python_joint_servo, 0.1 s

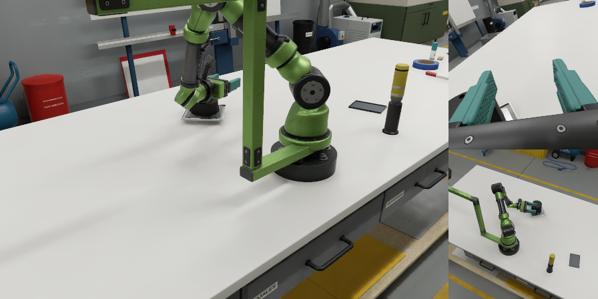R joints -49 41 -24 125 -100 90 -45, 363 -51 902, 33 -94 -6, -94 -33 -3, 69. Camera -573 751 1269, 69 -58 -44, -65 -76 -2
arm.servo_j([-0.861, 0.710, -0.417, 2.186, -1.744, 1.573, -0.785])
arm.gripper.move(0.069)

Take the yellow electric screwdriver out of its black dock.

arm.servo_j([-0.780, 0.644, -0.453, 2.150, -1.591, 1.622, -0.922])
arm.gripper.move(0.080)
